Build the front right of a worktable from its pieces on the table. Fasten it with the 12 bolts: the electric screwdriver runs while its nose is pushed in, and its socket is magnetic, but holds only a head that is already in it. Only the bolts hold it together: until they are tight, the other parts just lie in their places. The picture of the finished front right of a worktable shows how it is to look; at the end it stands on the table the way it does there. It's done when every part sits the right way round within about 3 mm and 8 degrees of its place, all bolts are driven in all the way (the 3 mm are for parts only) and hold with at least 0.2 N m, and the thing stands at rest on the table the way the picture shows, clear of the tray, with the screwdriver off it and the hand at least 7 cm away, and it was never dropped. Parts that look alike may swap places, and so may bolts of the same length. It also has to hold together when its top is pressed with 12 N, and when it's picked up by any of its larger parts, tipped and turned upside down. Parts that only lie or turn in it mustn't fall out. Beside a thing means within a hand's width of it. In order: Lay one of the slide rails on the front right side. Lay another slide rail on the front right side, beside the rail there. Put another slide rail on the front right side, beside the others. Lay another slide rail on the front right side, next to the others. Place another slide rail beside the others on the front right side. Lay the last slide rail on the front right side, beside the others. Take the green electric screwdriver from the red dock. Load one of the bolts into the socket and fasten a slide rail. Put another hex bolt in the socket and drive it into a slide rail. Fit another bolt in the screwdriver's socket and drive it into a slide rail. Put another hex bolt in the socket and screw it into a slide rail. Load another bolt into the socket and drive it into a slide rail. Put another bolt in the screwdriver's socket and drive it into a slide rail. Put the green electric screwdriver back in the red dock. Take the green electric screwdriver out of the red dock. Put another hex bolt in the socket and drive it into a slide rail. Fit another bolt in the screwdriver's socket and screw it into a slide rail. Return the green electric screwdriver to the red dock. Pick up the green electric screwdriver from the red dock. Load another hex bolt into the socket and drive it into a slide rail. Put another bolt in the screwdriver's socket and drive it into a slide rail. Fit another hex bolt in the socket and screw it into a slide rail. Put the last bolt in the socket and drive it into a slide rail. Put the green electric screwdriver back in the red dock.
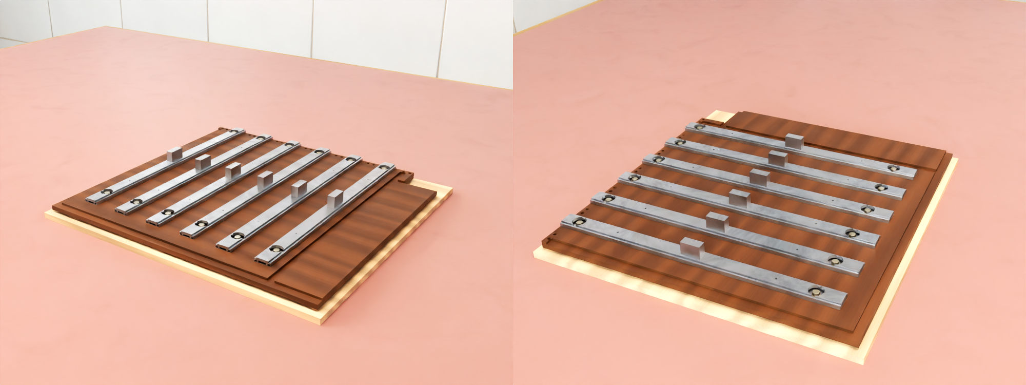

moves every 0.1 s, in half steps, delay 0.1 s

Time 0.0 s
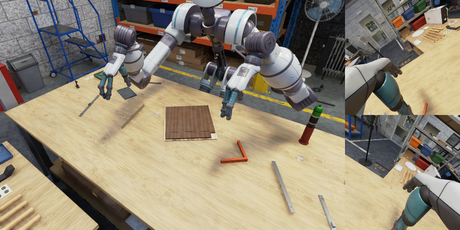C537 R431636480500600500441500419119t521487652i530630654m506630655e442669573 L558629431500600500559500581119t521514652i530370654m506370654e654651478

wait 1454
Le511488500
Le535464502
Le550444502
Le555438504
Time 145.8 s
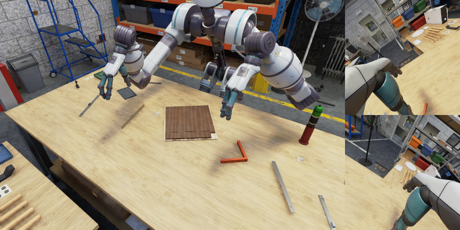C537 R431636480500600500441500419119t521487652i530630654m506630655e442669573 L558629431500600500559500580119t521514652i530370654m506370654e657648478

Le552436506
Le548436507
Le544438509
Le540440508
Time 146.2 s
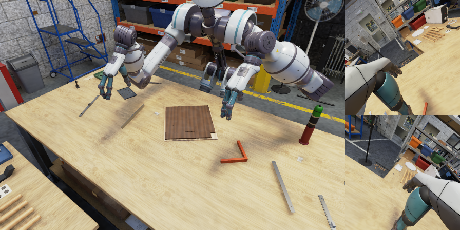C537 R431636480500600500441500419119t521487652i530630654m506630655e442669573 L558629431501600500559500580119t521514652i530370654m506370654e667634479

Le536442510
Le530446510
Le527448509
Le523454508
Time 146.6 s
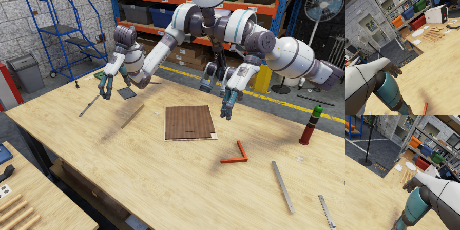C537 R431635480500600500441500419119t521487652i530630654m506630655e442669573 L558628431500600500559500581119t521514652i530370654m506370654e674622480

Le518460508
Le516460509
Le514466508
Le511472506
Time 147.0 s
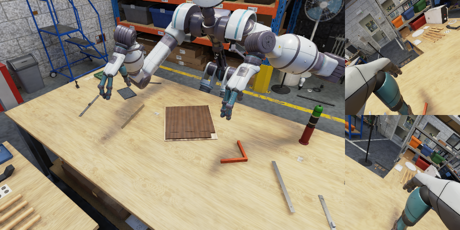C537 R431636480500600500441500419119t521487652i530630654m506630655e442669573 L558629431500600500559500581119t521514652i530370654m506370654e678613482

hold
hold
hold
hold
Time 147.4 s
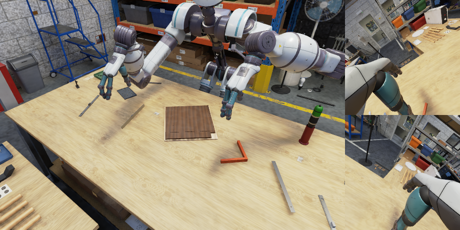C537 R431636480500600500441500419119t521487652i530630654m506630655e442669573 L558629431500600500559500580119t521514652i530370654m506370654e679610482

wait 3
R500494500 L500494500
R500478500 L500480500
R500458500498500501500e509466495 L500460500498500501500
R500444500e518450497 L500446500e487490499
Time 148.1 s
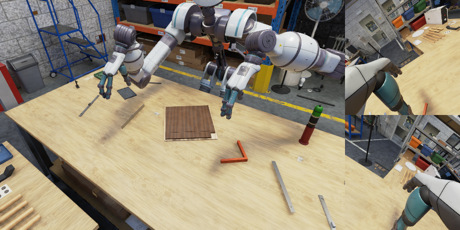C537 R431634480500600500441500420119t521487652i530630654m506630655e442667572 L558627431500600500559500581119t521514652i530370654m506370654e679610482

R501440502e523442504 L501442502e482492498
R501456502e524450508 L501458502e481494501
R499472498e527462509 L499470498
R499494498502500499500e524482508 L497492499502500499500e483512500
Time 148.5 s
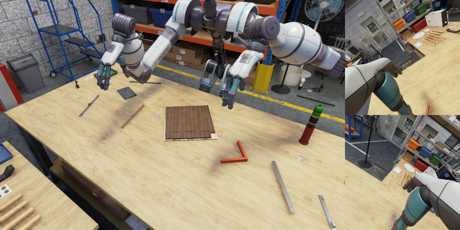C537 R431622480500600499441499419119t521487652i530630654m506630655e445657571 L558615431499600499559501580119t521514652i530370654m506370654e676607481

R500508500 L498504501
L500512500501500497500
hold
hold
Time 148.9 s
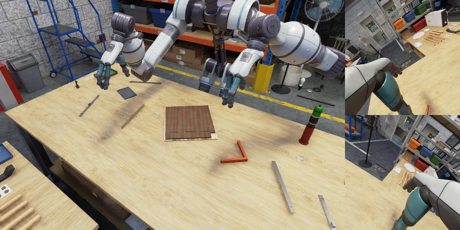C537 R431622480501600500441500419119t521487652i530630654m506630655e448656572 L558615431500600500559500581119t521514652i530370654m506370654e674608482

hold
hold
hold
B499502499
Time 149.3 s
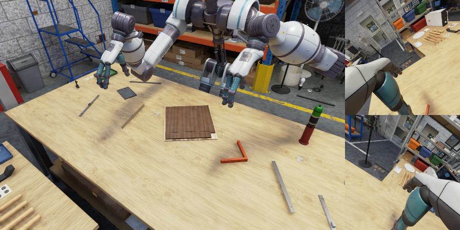C537 R431621480500600500441500419119t521487652i530630654m506630655e448655572 L558614431500600500559500581119t521514652i530370654m506370654e674609482

B497507497
B494513495
B491518492
B488523490
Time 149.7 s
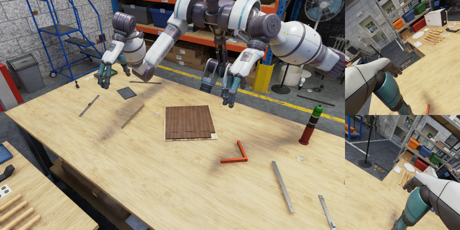C537 R433622481501600500440500420119t521487652i530630654m506630655e450655573 L559614431500600500560500580119t521514652i530370654m506370654e675609480

B487528489
B485531487
B484534486
B483536485
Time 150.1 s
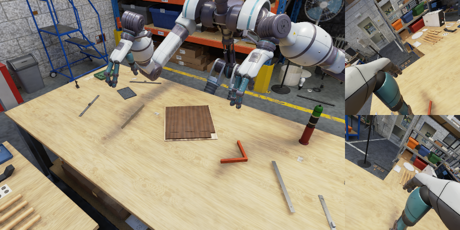C537 R442621483500600500437500422119t521487652i530630654m506630655e461655574 L566614429500600500563500578119t521514652i530370654m506370654e683608474

B483537485
B483536485
B483535485
B484533486
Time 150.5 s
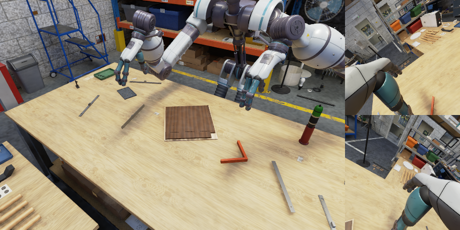C537 R453621485500600500434500425119t521487652i530630654m506630655e476655576 L575614425500600500566500575119t521514652i530370654m506370654e693609466

B486530487
B488527489
L497500499 B489522490
B491517493
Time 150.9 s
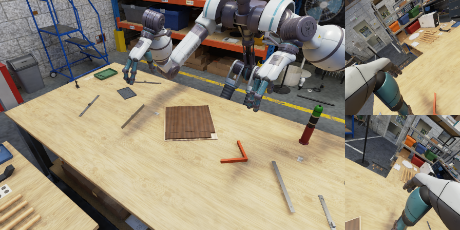C537 R462621487500600500431500428119t521487652i530630654m506630655e489655576 L581614422500600500569500572119t521514652i530370654m506370654e702608458

B494512495
hold
hold
hold
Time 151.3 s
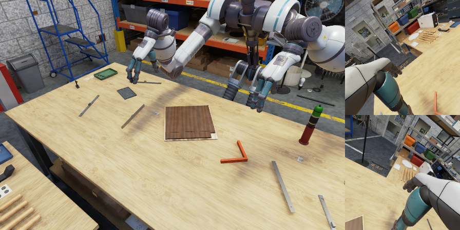C537 R465621488500600500430500429119t521487652i530630654m506630655e494655577 L584614422500600500570500571119t521514652i530370654m506370654e705608455

hold
hold
hold
hold
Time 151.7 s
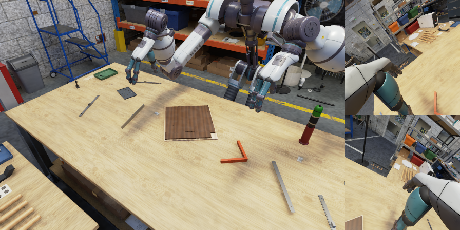C537 R464621488500600500430500429119t521487652i530630654m506630655e494655577 L583614422500600500570500571119t521514652i530370654m506370654e705609455

hold
hold
hold
hold
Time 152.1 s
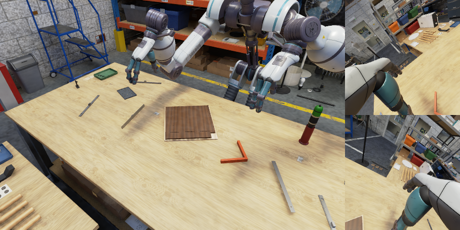C537 R464621488500600500430500429119t521487652i530630654m506630655e494655577 L583614422500600500570500571119t521514652i530370654m506370654e705609455

hold
hold
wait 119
Le510480501
Le517464502
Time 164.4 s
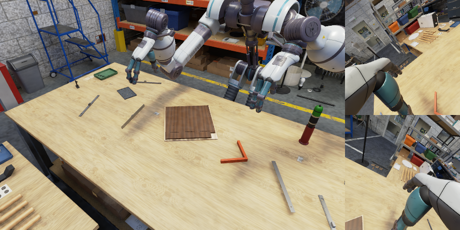C537 R464621488500600500430500429119t521487652i530630654m506630655e494655577 L583614422500600500570500571119t521514652i530370654m506370654e705609455

Le517460502
Le515466503
Le514468504
Le514468504
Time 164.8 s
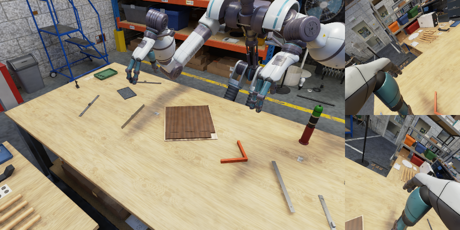C537 R464621488500600500430500429119t521487652i530630654m506630655e494655577 L583614422500600500570500571119t521514652i530370654m506370654e708601456

Le514470504
Le511474503
Le509476504
Le508478502
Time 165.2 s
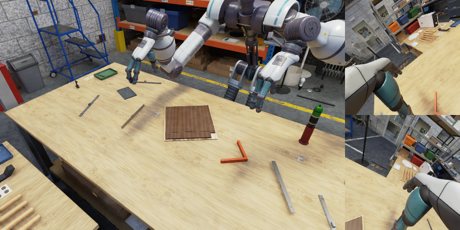C537 R464621488500600500430500429119t521487652i530630654m506630655e494655577 L583614422500600500570500571119t521514652i530370654m506370654e710595456

Le508476502
hold
Le506480503
hold
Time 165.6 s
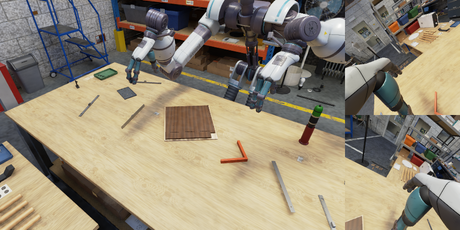C537 R464621488500600499430500429119t521487652i530630654m506630655e494656576 L583614422500600500570500571119t521514652i530370654m506370654e712591457

Le506480503
hold
Le505482504
Re501498502
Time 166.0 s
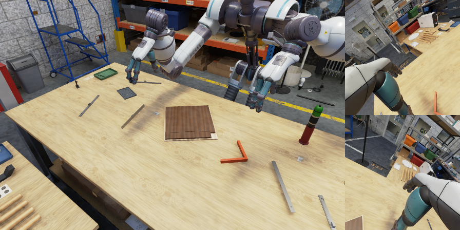C537 R464621488500600500430500429119t521487652i530630654m506630655e494655576 L583614422500600500570500571119t521514652i530370654m506370654e713587457

Le503492501
hold
hold
hold
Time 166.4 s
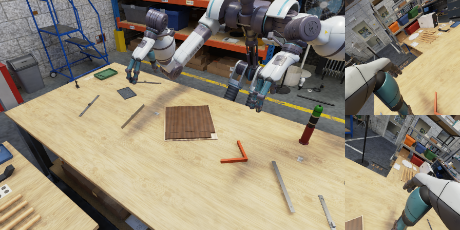C537 R464621488500600499430500429119t521487652i530630654m506630654e494655577 L583614422500600500570500571119t521514652i530370654m506370654e713586457

hold
hold
hold
Re475488521
Re451472543
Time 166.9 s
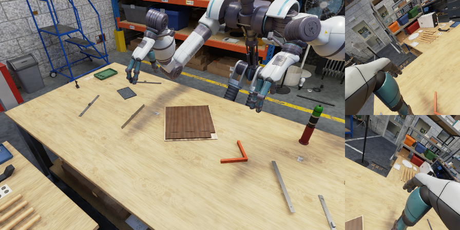C537 R464621488500600500430500429119t521487652i530630654m506630655e494655577 L583614422500600500570500571119t521514652i530370654m506370654e713586457

Re441462551
Re441460551
Re444458552
Re448452550
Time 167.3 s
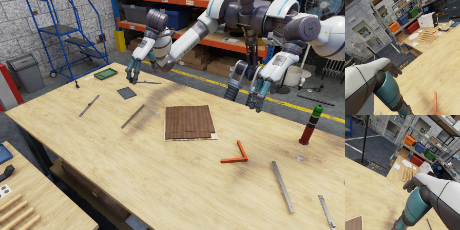C537 R464621488500600500430500429119t521487652i530630654m506630655e483648586 L583614422500600500570500571119t521514652i530370654m506370654e713586457

Re449448549
R500500500e451446548
Re455442546
Re458438544
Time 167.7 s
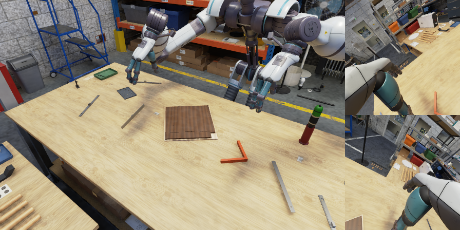C537 R464621488499600500430500429119t521487652i530630654m506630655e472637596 L583614422500600500570500571119t521514652i530370654m506370654e713586457

Re462436542
Re463436541
Re467432539
Re472432536
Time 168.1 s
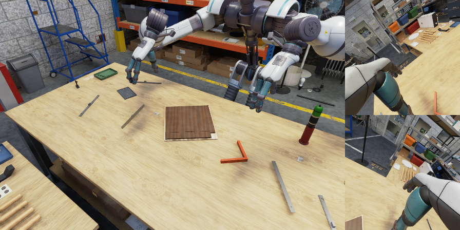C537 R464621488500600500430500429119t521487652i530630654m506630655e463623605 L583614422500600500570500571119t521514652i530370654m506370654e713585457

Re476430534
Re476430531
Re480428530
Re485428527
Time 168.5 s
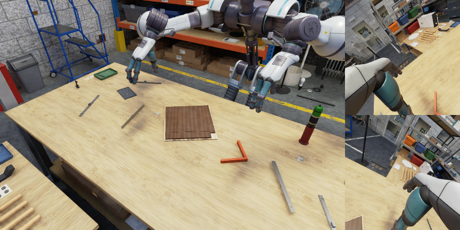C537 R464621488500600500430500429119t521487652i530630654m506630655e458608611 L583614422500600500570500571119t521514652i530370654m506370654e713585457

Re488428523
Re489430522
Re493430520
R500496500e495428516
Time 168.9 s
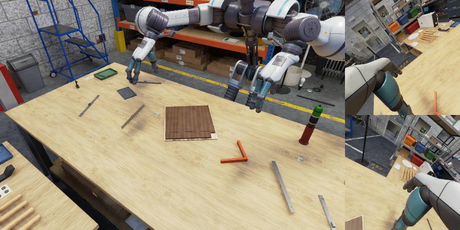C537 R464621488500600500430500429119t521487652i530630654m506630655e455593616 L583614422500600500570500571119t521514652i530370654m506370654e713586457

Re498446513
hold
hold
hold
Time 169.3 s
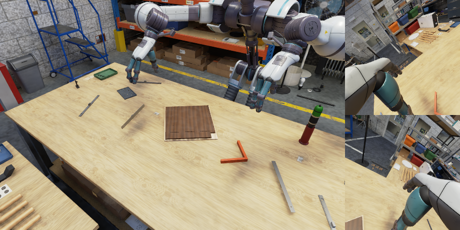C537 R465621488500600500430500429119t521487652i530630654m506630655e455582618 L583614422500600500570500571119t521514652i530370654m506370654e713585457

hold
hold
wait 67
Li499500500m500506500
Li496500500m500535495
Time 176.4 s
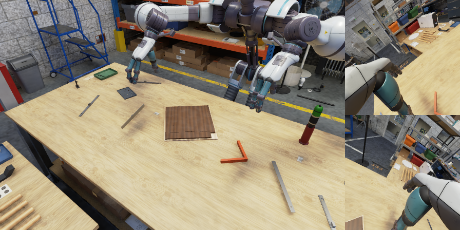C537 R465621488500600499430500429119t521487652i530630654m506630655e455582618 L583614422500600500570500571119t521514652i530370654m506370654e713586457

Li494500499m501564471
Li493500499m502563449
Lm503538447
Lm502513467
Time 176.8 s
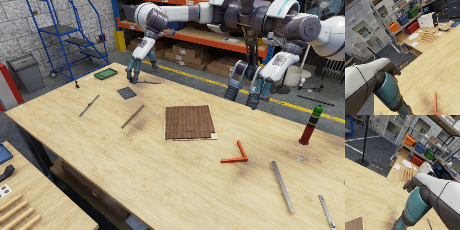C537 R465621488500600499430500429119t521487652i530630654m506630655e455582618 L583614422500600500570500571088t521514652i523371653m507439615e713586457

hold
Lm500501496
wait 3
R498500501 L502502499t500499500i500508502
R495500507 L513510499500504500500t500495501i500512502
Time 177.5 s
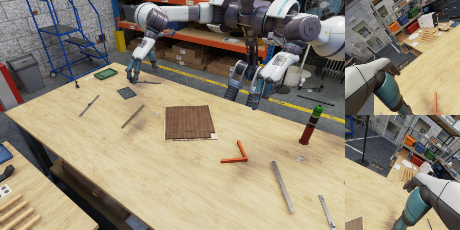C537 R465621488500600499430500429119t521487652i530630654m506630654e455582618 L583614422500600500570500571086t521514652i522370653m508446593e713586457

R491500517500498500500 L529520502500510500500t500492501i500514501
R490500524 L551532501502516499500t500490501i500512500
R490498526 L571544500503522498500t500490500i500510500
R487500530500498500500 L582552500503526501500t500490500i500510499
